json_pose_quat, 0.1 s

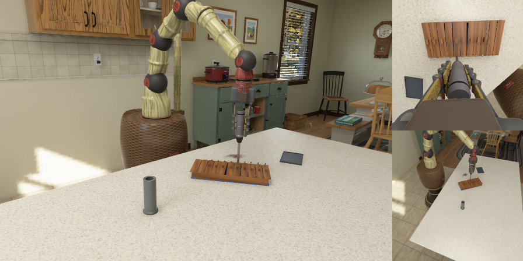R 609 35 175, -3 1 -100, -77 -63 2, 32. Base. Camera 1313 -823 474, -72 63 -27, 66 76 2
{"arm": {"position": [0.609, 0.035, 0.175], "rotation": [0.002, 0.903, -0.429, -0.014], "gripper": 0.032}, "base": [0.000, 0.000, 0.000]}

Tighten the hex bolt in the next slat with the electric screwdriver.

{"arm": {"position": [0.608, 0.035, 0.170], "rotation": [0.003, 0.903, -0.429, -0.016], "gripper": 0.000}}
